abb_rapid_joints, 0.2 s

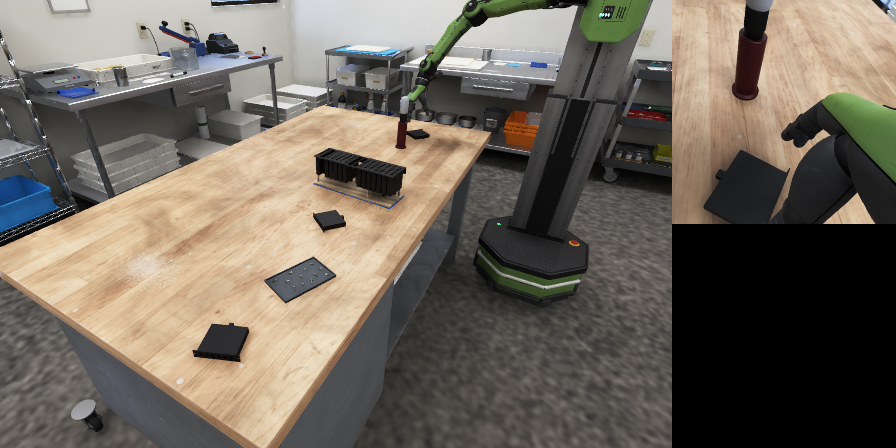R joints -56 71 61 23 108, 179 -634 88, 3 28 -96, 83 -54 -13, 96, tips 15 -10 123, 24 103 125, 7 105 125, -10 40 66. Torso joints 814. Base. Camera 1877 -77 606, -73 -43 -54, -51 86 0
MoveAbsJ [-56.4,70.7,60.8,22.9,107.8], vmax, fine, tool0;
g_MoveTo 96.0;
Set_thumb [14.6,-10.4,123.4];
Set_index [23.7,102.6,125.4];
Set_middle [6.8,104.5,125.4];
Set_ring [-9.9,40.3,66.1];
Set_torso [813.7];
Set_base [0.0,0.0,0.0];

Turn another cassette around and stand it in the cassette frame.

MoveAbsJ [-56.3,70.7,60.7,23.0,107.9], vmax, fine, tool0;
Set_thumb [14.7,-11.3,123.3];
Set_index [23.7,104.1,125.1];
Set_middle [6.8,105.0,125.3];
Set_ring [-9.9,40.2,65.5];
Set_torso [787.6];
Set_base [0.2,0.0,0.0];
